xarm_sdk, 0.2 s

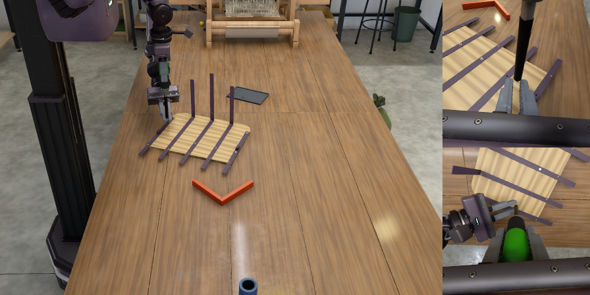R 287 -59 994, -1 0 -100, 13 -99 0, 30. L 284 -48 823, 20 -83 -52, -97 -23 0, 10. Base. Camera 471 -1428 1655, 0 82 -57, 100 0 0
right.set_servo_cartesian([286.6, -59.3, 993.6, -179.9, 0.3, 7.2])
right.set_gripper_position(232)
left.set_servo_cartesian([284.1, -48.2, 823.2, 179.5, -58.9, -76.0])
left.set_gripper_position(73)
base.move(0.0, 0.0, 0.0)

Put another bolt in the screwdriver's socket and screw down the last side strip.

right.set_servo_cartesian([287.2, -60.4, 994.7, -179.9, 0.3, 7.2])
right.set_gripper_position(0)
left.set_servo_cartesian([285.2, -50.2, 810.5, 179.6, -57.5, -76.2])
left.set_gripper_position(97)
